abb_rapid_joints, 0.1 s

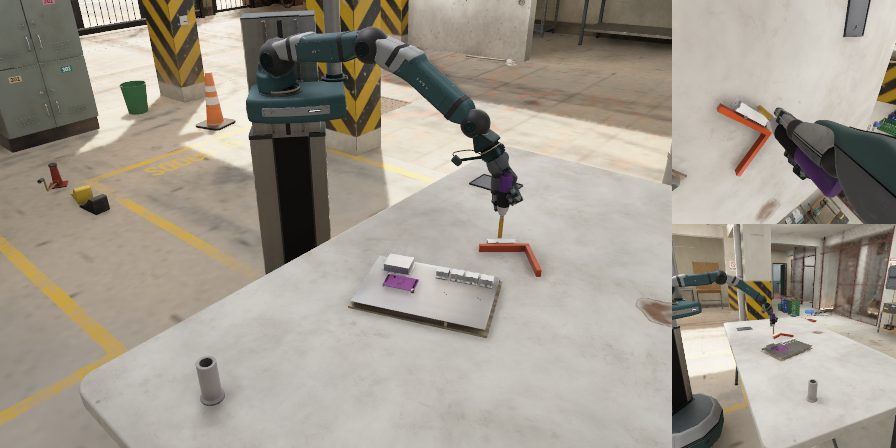R joints -54 73 51 17 -108, 555 615 140, 84 17 -52, -51 59 -63, 0, tips 71 92 78, 22 50 85, 5 42 72. Torso joints 716. Base. Camera 1847 144 815, -88 1 -48, 3 100 -4
MoveAbsJ [-53.8,73.5,51.3,17.3,-108.0], vmax, fine, tool0;
g_MoveTo 0.0;
Set_thumb [71.5,92.2,78.0];
Set_index [22.0,50.1,84.6];
Set_middle [4.7,41.6,72.1];
Set_torso [716.0];
Set_base [0.0,0.0,0.0];

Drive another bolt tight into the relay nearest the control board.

MoveAbsJ [-54.0,75.0,50.1,17.2,-107.8], vmax, fine, tool0;
Set_thumb [64.0,95.6,79.5];
Set_index [22.0,48.3,78.8];
Set_middle [5.0,43.2,65.5];
